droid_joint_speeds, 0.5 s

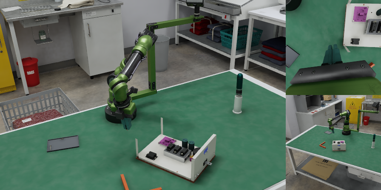R joints -35 37 -76 108 9 97 -33, 323 -104 148, -14 18 -97, 78 63 0, 5. Camera 1417 -569 905, -79 40 -46, 47 88 -4

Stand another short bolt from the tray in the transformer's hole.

[-0.51, 0.04, 0.05, -0.11, 0.13, -0.25, 0.05, 0.94]
